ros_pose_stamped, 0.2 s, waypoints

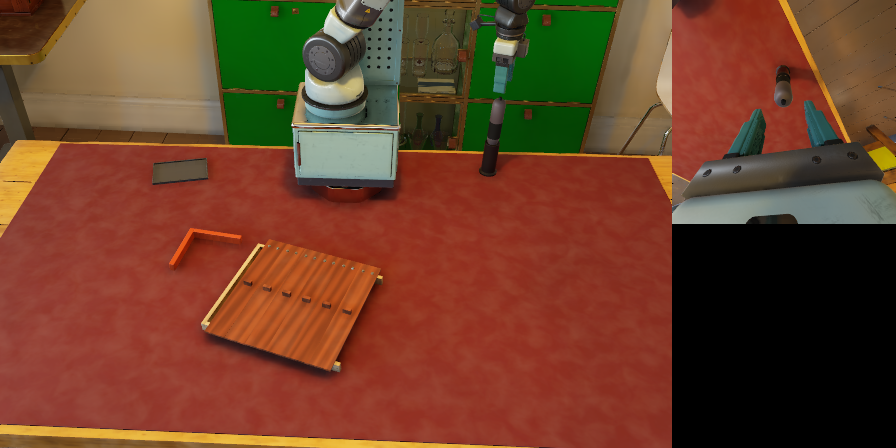R -61 385 276, 0 2 -100, -93 37 1, 56. Camera 1525 58 1129, -77 -4 -64, -5 100 -1
pose: {position: {x: -0.0614, y: 0.3847, z: 0.2757}, orientation: {x: -0.561, y: 0.828, z: 0.010, w: 0.006}}
gripper: {position: 0.0556}

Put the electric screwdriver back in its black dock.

finished: true
